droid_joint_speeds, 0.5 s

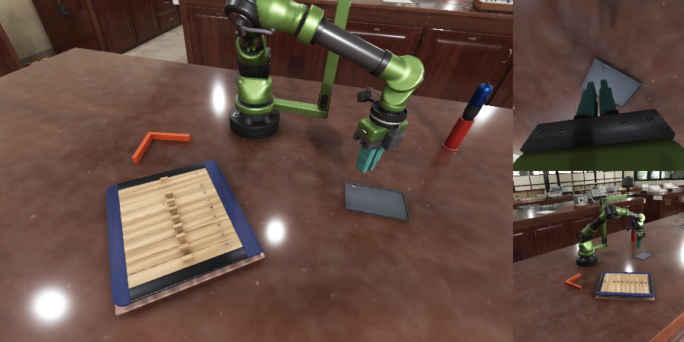R joints -7 50 73 102 -74 84 29, 227 344 96, -2 -4 -100, -67 74 -1, 11. Camera 785 231 508, -72 -20 -66, -29 96 2

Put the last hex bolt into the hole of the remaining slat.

[-0.07, 0.13, -0.10, 0.04, -0.12, -0.17, 0.22, 0.88]
